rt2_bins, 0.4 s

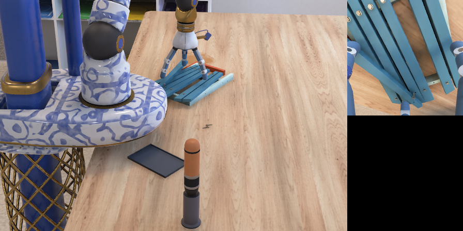R 263 372 69, -3 -5 -100, 4 -100 5, 142, tips 0 -82 147, 72 41 147, -71 41 146. Base. Camera 354 -1466 903, -6 87 -48, 100 7 0

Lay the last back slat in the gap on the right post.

0 128 128 126 128 128 128 0 128 128 128 128 128 128 128 128 128 128 128 128
